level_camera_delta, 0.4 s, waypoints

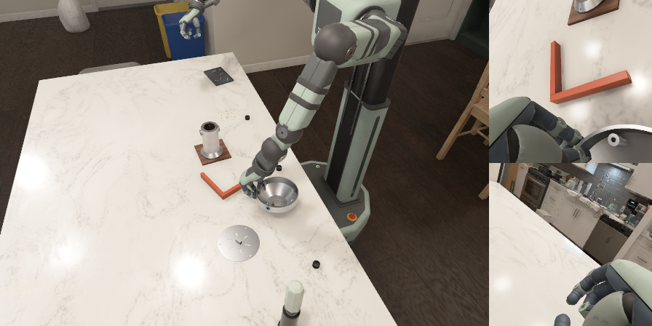R -211 585 1296, 14 89 -43, -78 -17 -60, 6, tips 14 26 90, 15 53 92, 6 37 62, -9 34 55. L 32 793 682, 25 97 -6, 94 -26 -24, 0, tips 13 -34 104, 18 -43 106, 3 -43 104, -10 -39 102. Base. Camera 1613, 0 70 71, 100 1 0

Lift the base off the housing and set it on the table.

R501500500t500500500i500501500m500500500r500500500 L500503501500500500500t504466479i497524487m501505498r501503498 B500500500
